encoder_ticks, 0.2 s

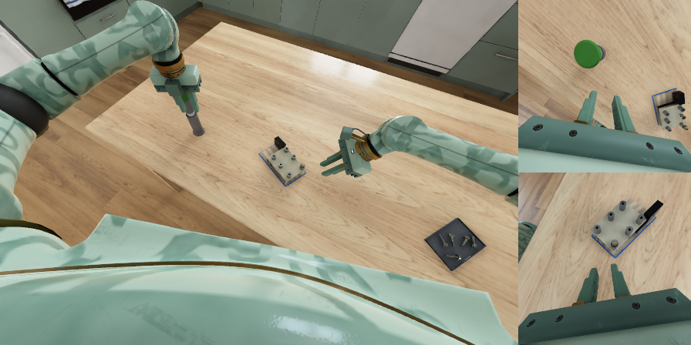R joints 67 47 -86 97 114 -64 -46, 439 -140 88, -8 53 -84, 98 21 4, 23. L joints 70 49 -63 93 113 -119 90, 510 301 191, 0 0 -100, 19 -98 0, 29. Torso joints 345. Base. Camera 126 12 601, 45 9 -89, 19 -98 0
2807,2585,1069,3149,3341,1318,1525,23,2843,2605,1327,3104,3338,699,3071,29,345,0,0,2048

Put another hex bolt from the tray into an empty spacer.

2833,2646,1026,3221,3252,1348,1650,23,2842,2604,1328,3102,3335,700,3069,29,346,0,0,2048
